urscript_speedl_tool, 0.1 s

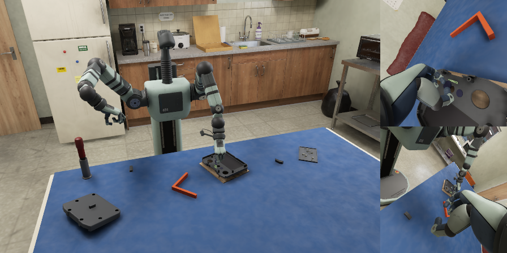R -375 579 1209, 0 100 0, 96 0 26, 18, tips 14 18 90, 14 60 92, 6 36 62, -8 34 55. L 118 804 1205, 0 100 1, -6 -1 100, 5, tips 14 -26 91, 15 -50 92, 6 -38 54, -8 -35 49. Base. Camera 1615, -1 44 90, 100 3 0

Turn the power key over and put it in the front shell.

speedl(in_tool([0.000, 0.000, 0.000, 0.00, 0.00, 0.00]), a=5) # right
rq_move(198) # right
set_thumb([0.000, 0.000, 0.000]) # right
set_index([0.000, 0.000, 0.000]) # right
set_middle([0.000, 0.000, 0.000]) # right
set_ring([0.000, 0.000, 0.000]) # right
speedl(in_tool([0.003, -0.004, 0.001, 0.02, -0.02, 0.04]), a=5) # left
rq_move(255) # left
set_thumb([0.000, 0.000, 0.000]) # left
set_index([0.000, 0.000, 0.000]) # left
set_middle([0.000, 0.000, 0.000]) # left
set_ring([0.000, 0.000, 0.000]) # left
set_base([0.000, 0.000, 0.00])
